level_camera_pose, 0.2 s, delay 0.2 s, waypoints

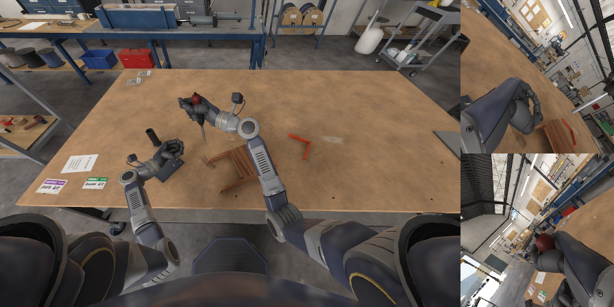R -168 319 393, -97 -3 -24, -24 -6 97, 0, tips 35 65 102, 20 38 68, 6 37 68, -9 32 64, -22 31 61. L -196 535 409, 97 6 24, 24 -1 -97, 0, tips 18 -41 106, 19 -53 107, 6 -45 63, -10 -43 56, -22 -42 51. Base. Head 0 55. Camera 698, 0 82 57, 100 0 0
R458580348403497476476494597000t500500500i500500500m500500500r500500500l500500500 L451634352597506524524499403000t500500500i500500500m500500500r500500500l500500500 B500500500 E500500

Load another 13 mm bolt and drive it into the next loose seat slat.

R448580350403497477477494597000t499504496i501508487m500506490r499509491l499511487 L459633353599487507507500400000t500496498i501503498l500500501 E498501
